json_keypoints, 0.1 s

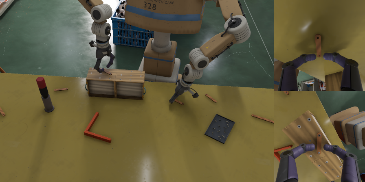R 401 -218 898, 0 2 -100, -91 42 0, 21, tips 0 -19 130, 0 18 131. L 390 144 769, -11 -28 -95, 93 -38 0, 17, tips 0 18 128, 0 -16 128. Base. Camera 1387 184 1781, -69 -17 -70, -25 97 1
{"right": {"points": [400.0, -220.1, 1018.2, 418.9, -226.5, 898.2, 382.1, -209.5, 898.3], "thumb": [0.0, -19.0, 130.0], "index": [0.0, 18.1, 130.6]}, "left": {"points": [404.1, 177.9, 882.8, 407.7, 137.0, 768.6, 373.2, 151.1, 768.5], "thumb": [0.0, 18.0, 128.3], "index": [0.0, -15.8, 128.2]}, "base": [0.0, 0.0, 0.000]}

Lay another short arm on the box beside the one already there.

{"right": {"points": [400.0, -220.1, 1018.2, 419.0, -226.5, 898.2, 382.0, -209.5, 898.3], "thumb": [0.0, -18.9, 130.1], "index": [0.0, 17.4, 130.4]}, "left": {"points": [403.4, 178.5, 875.8, 405.1, 138.4, 761.5, 374.7, 150.7, 761.4], "thumb": [0.0, 17.6, 128.8], "index": [0.0, -15.5, 129.2]}, "base": [-0.1, 0.2, 0.000]}
